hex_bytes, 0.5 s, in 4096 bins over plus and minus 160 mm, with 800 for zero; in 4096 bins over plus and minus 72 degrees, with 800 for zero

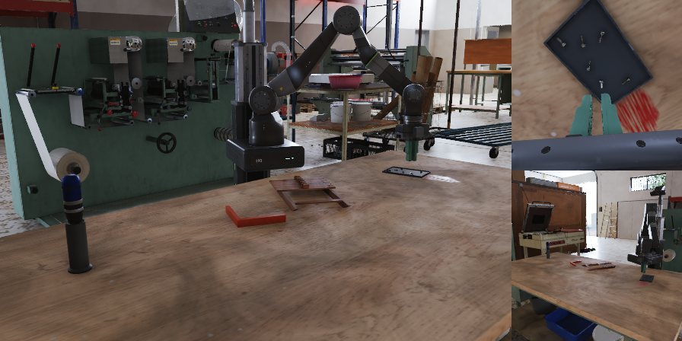R 556 353 1683, 0 100 -5, 96 1 29, 11. Base. Camera 420, 0 23 97, 100 1 0

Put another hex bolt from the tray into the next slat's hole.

81A8518AC80B7E2833E6A800800800
